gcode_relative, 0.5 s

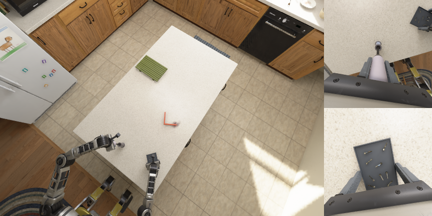R 603 -148 14, 11 13 -99, 76 -65 0, 96. L 558 186 283, 0 -1 -100, -54 -84 1, 34. Base. Camera 711 -116 1364, 26 14 -95, 58 -82 4

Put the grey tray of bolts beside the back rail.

T1 G91 G1 X0.0 Y0.1 Z0.0 A-0.1 B0.0 C0.0 S85.5
T2 G91 G1 X-0.5 Y-0.5 Z4.8 A0.0 B0.0 C0.0 S23.8
